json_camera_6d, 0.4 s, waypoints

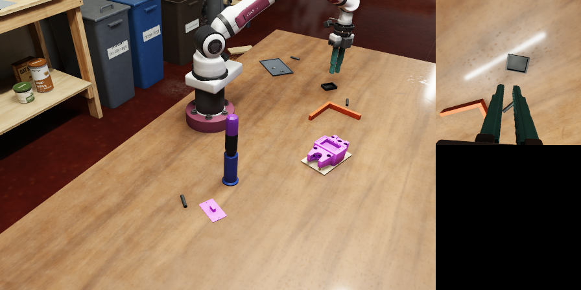R 444 -286 1483, -3 83 55, 92 -19 34, 14. Camera 1528, 0 -79 -61
{"arm": {"position": [0.444, -0.286, 1.483], "rotation": [-0.387, -0.520, 0.761, 0.922, -0.191, 0.337], "gripper": 0.014}}

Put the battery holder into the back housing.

{"arm": {"position": [0.445, -0.274, 1.535], "rotation": [-0.311, -0.578, 0.755, 0.950, -0.185, 0.250], "gripper": 0.014}}
